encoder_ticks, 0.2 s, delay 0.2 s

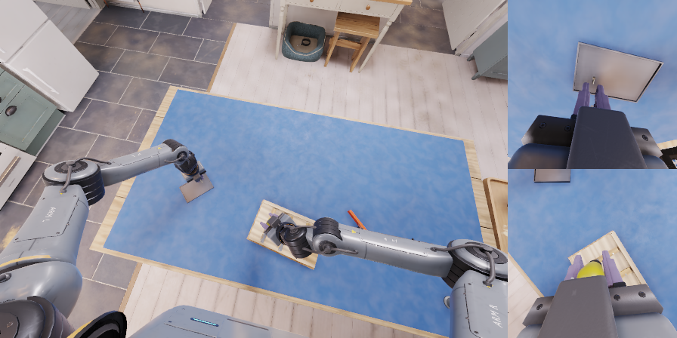R joints 54 40 -106 121 -25 -46 78, 304 -25 177, 28 42 -86, 84 -54 1, 37. L joints 53 42 -96 68 -50 -16 -21, 453 340 34, 3 2 -100, -73 69 0, 14. Torso joints 744. Base. Camera 215 12 931, 35 8 -93, 21 -98 0
2658,2505,846,3429,1760,1523,2933,37,2648,2522,961,2818,1476,1871,1807,14,744,0,0,2048

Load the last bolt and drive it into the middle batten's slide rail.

2656,2504,843,3425,1765,1521,2928,0,2635,2500,953,2776,1498,1883,1779,10,744,0,0,2048
